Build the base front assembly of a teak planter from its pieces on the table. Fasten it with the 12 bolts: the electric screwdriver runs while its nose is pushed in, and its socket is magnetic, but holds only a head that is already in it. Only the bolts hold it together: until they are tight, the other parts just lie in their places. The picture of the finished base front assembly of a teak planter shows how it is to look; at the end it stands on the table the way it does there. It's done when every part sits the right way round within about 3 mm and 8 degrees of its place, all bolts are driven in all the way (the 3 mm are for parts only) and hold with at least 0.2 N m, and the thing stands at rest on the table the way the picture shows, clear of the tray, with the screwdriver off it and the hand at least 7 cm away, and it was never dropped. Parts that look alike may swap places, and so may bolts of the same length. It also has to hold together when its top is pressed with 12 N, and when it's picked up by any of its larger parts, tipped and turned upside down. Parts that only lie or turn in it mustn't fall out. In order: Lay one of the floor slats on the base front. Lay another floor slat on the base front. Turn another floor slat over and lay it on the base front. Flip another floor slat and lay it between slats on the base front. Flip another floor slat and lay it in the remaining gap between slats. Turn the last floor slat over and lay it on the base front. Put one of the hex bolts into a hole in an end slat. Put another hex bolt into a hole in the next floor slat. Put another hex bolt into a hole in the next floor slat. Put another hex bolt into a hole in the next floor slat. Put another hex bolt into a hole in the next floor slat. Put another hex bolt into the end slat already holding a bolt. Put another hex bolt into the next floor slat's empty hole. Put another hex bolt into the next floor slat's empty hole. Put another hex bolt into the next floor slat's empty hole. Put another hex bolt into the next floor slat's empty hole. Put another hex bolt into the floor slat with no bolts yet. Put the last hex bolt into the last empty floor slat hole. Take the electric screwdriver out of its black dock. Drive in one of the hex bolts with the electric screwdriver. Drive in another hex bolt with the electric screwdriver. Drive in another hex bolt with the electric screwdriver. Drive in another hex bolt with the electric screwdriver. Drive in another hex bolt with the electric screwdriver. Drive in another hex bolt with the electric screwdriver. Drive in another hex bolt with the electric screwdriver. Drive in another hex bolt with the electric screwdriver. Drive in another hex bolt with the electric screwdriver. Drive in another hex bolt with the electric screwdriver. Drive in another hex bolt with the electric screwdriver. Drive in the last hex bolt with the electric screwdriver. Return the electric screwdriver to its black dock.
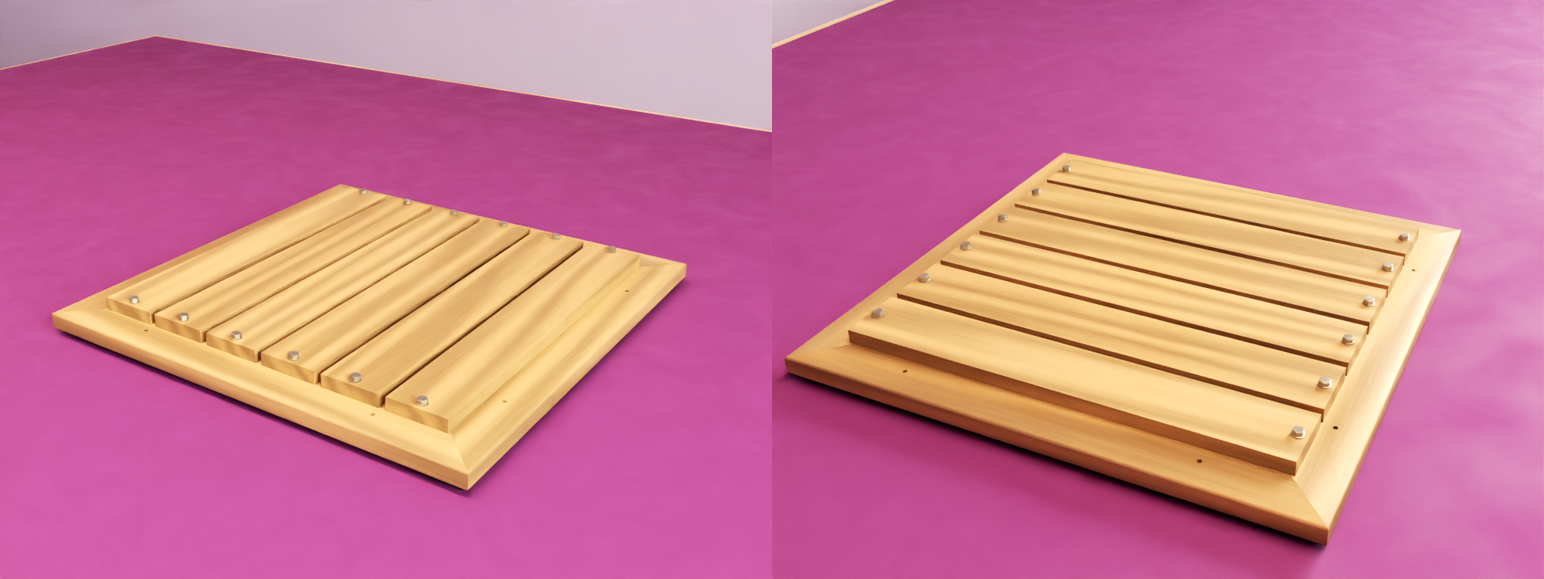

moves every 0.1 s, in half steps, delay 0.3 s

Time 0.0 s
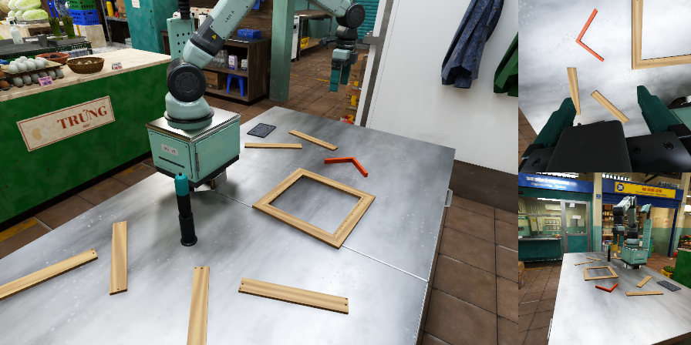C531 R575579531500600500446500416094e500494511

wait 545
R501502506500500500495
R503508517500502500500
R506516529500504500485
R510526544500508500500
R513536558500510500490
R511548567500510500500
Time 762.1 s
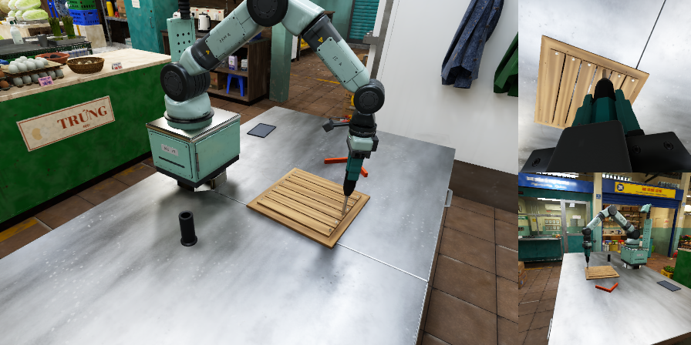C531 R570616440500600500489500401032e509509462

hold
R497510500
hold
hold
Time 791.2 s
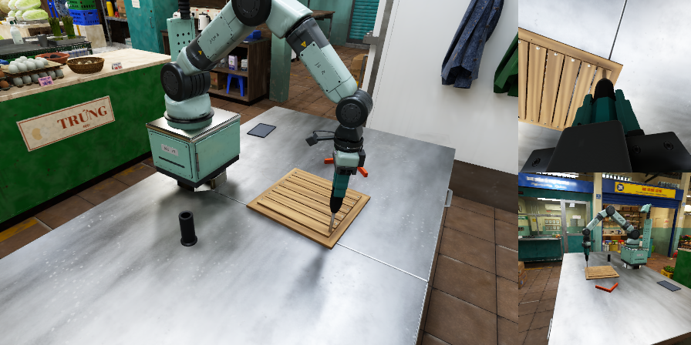C531 R557618422500600500488500401032e501507452

hold
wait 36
R491504506496500492500
R482496512490500486500
R473498520486500478500
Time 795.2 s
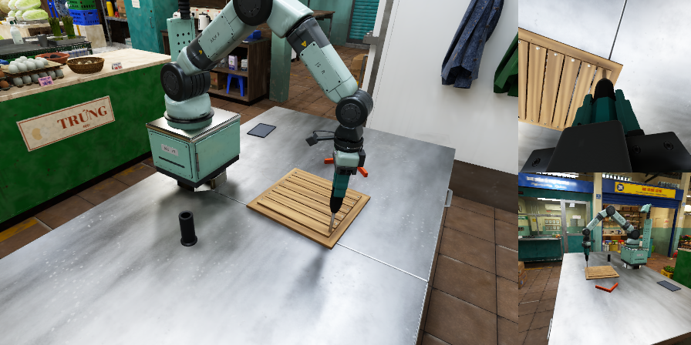C531 R557618422500600500488500401032e502507453

R465504525482500473500
R464506526481500472500
R465510522483498476500
R477506515490498483500
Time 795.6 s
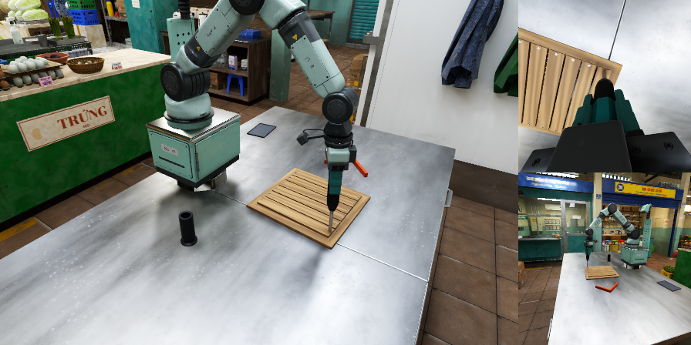C531 R553617424510599493488495401032e497501456

R491498506496500495500
R500480500
R502458497503500502500
R498444496503500502500
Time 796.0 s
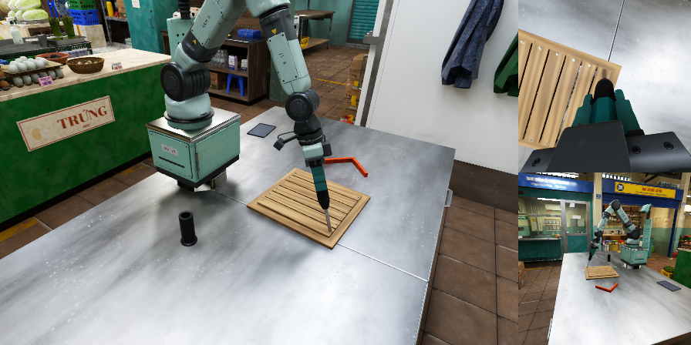C531 R546619429529594482487485402032e492494462

R482446494502500504500
R460450494502502504500
R435458491504502505500
R420460492505500506500
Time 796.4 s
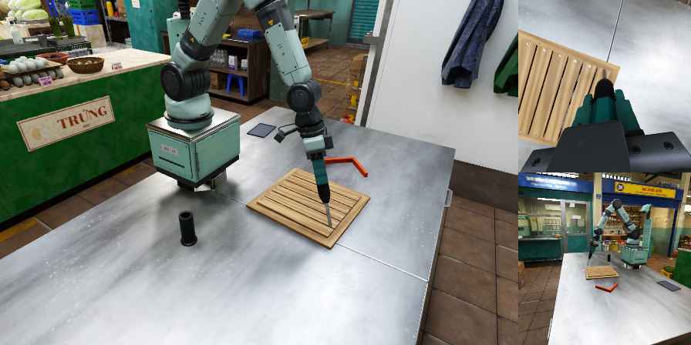C531 R546612428527595483487486402032e488491464

R413462492505500506500
R410466492504502508500
R409472494504502508500
R406476494505500506500
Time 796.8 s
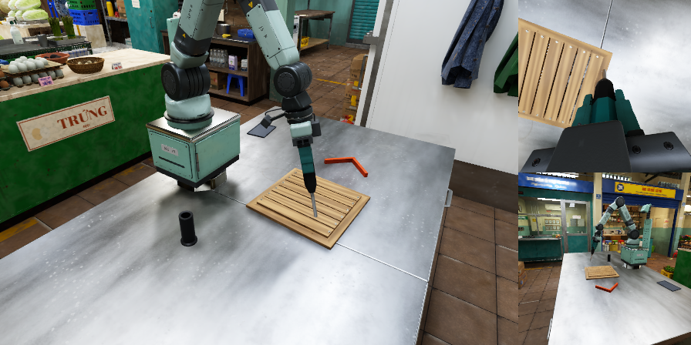C531 R533602427523596485486488402032e475484465

R407480496505500506500
R407480493506500509500
R405480489506500509500
R407480486504502508500
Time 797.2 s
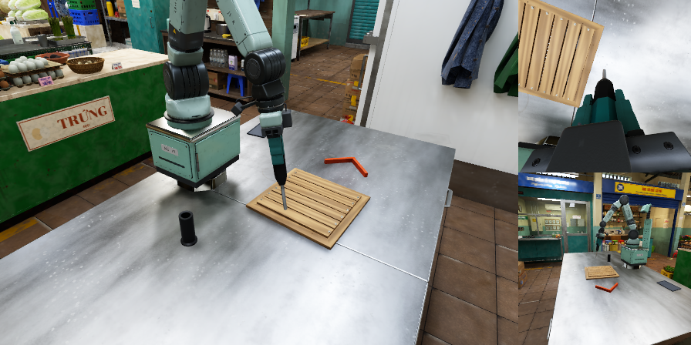C531 R516596425519597488486490401032e462479470

R403478485504502508500
R404480486504500508500
R406486487505500506500
R409492487505500506500
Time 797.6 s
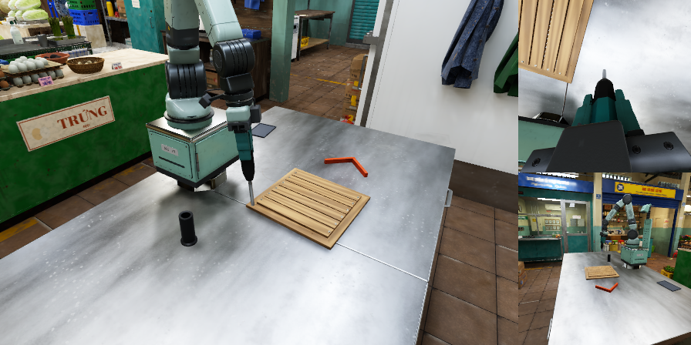C531 R492592423513599492486494401032e454476476

R407496486504500508500
R412500486504500508500
R417504490504500508500
R439516493503500507500
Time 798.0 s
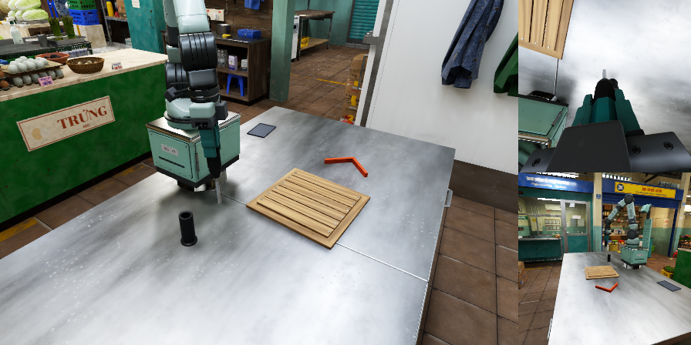C531 R474589420508600496486497401032e449475479

R465530495504500505500
R486538495502500504500
R497542498
R502548501
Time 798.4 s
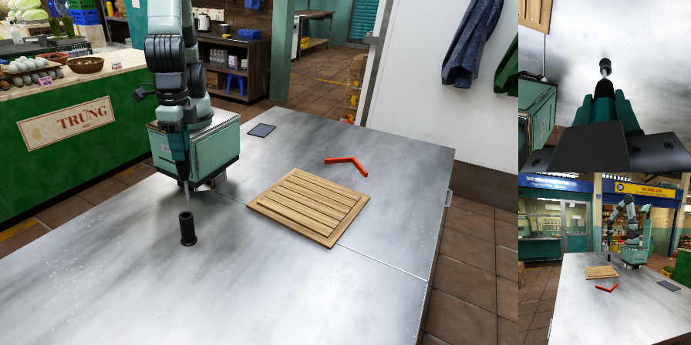C531 R455590418503600499486499401032e446476477

R502554501
R502560501
R503562500
R503558500
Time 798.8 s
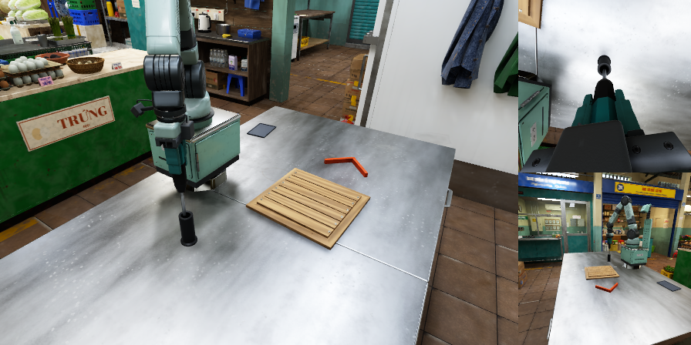C531 R453601417501600500487500401032e447478467

R502548501
R500534503
R499522502
R499516502
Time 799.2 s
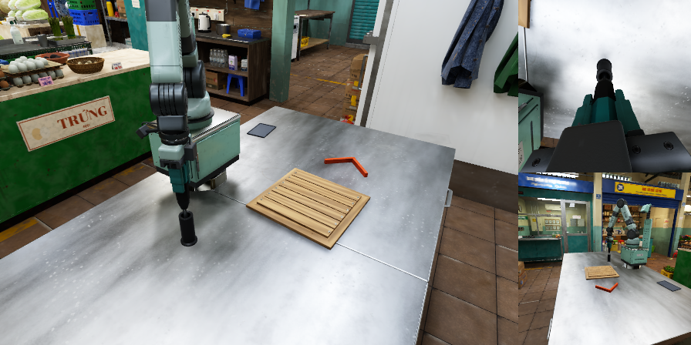C531 R453614417501600500486500401032e448483454

R500510500
R499504502
hold
hold
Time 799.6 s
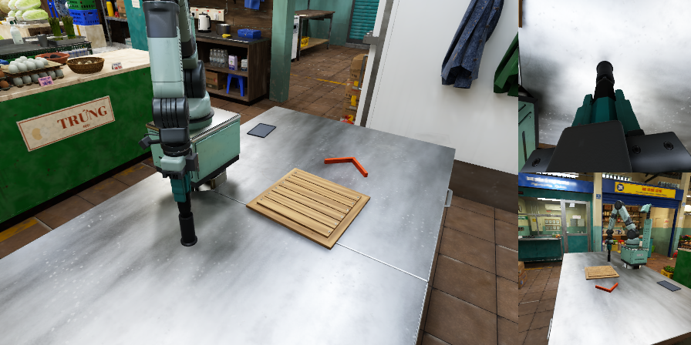C531 R453621417501600500487500401032e448487448

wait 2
R499502502502500501526
hold
R499500502
hold
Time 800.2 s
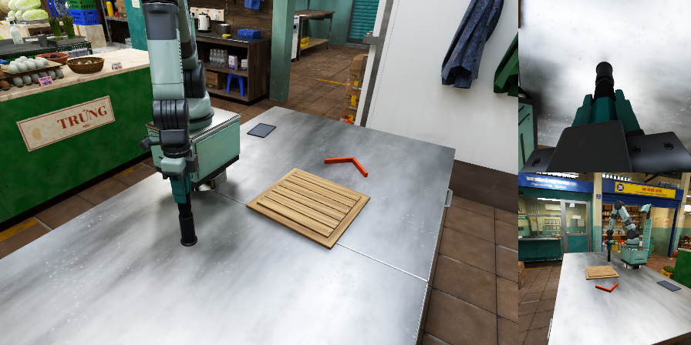C531 R453621417501600499486499401032e448487448

R500498500
R500486497
R498470496
R500452497
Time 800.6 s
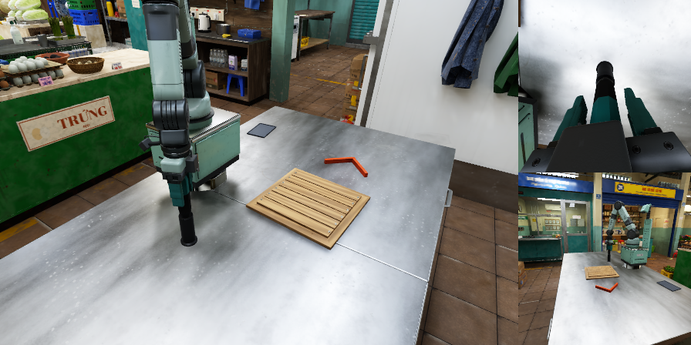C531 R453622418501600500486500401058e449487447

R503440500
R503430500
R501426498
R500432500
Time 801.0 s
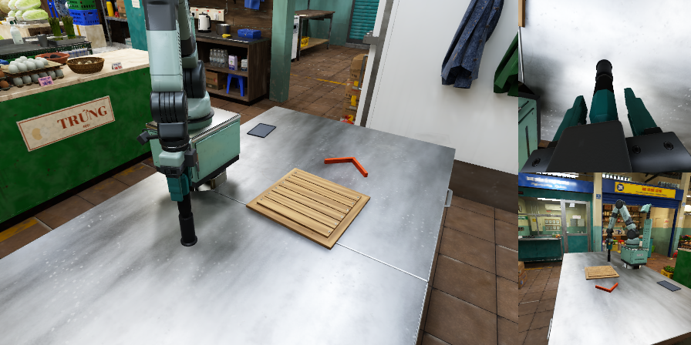C531 R453615417501600500486500401058e448484453

R500442500
R501458498
R502472501
R502486501
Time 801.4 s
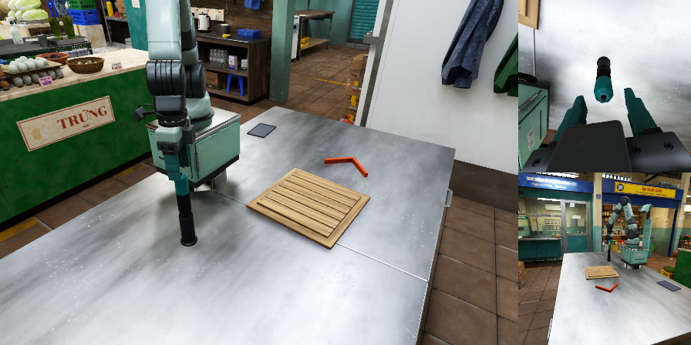C531 R453600417501600500486500401058e447478468

hold
hold
hold
hold
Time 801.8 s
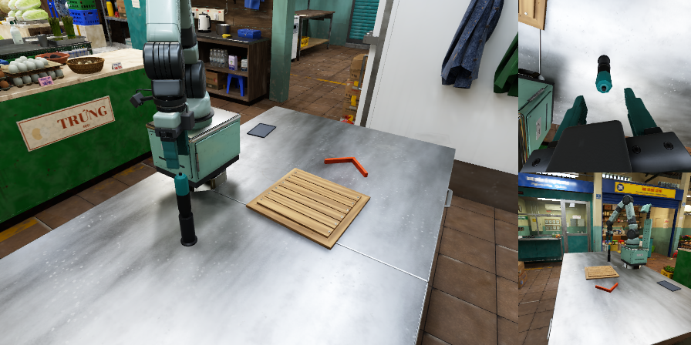C531 R453593417501600500486500401058e447476474

hold
hold
hold
hold
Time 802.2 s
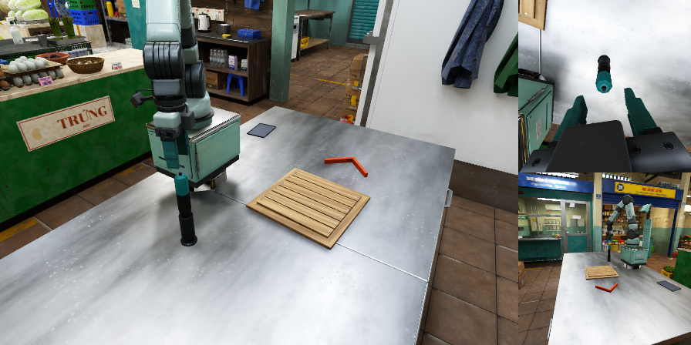C531 R453593417501600500486500401058e447476474

hold
hold
hold
hold
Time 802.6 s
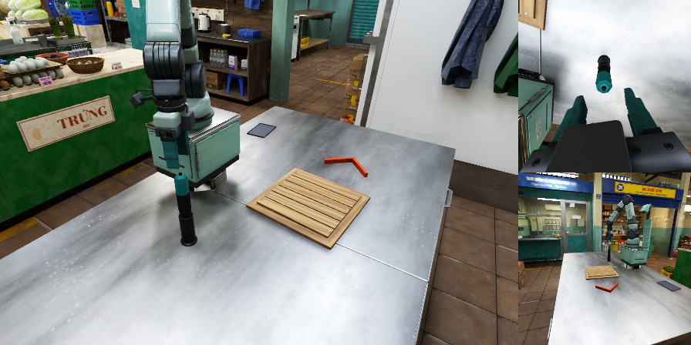C531 R453593417501600500486500401058e447476474

done
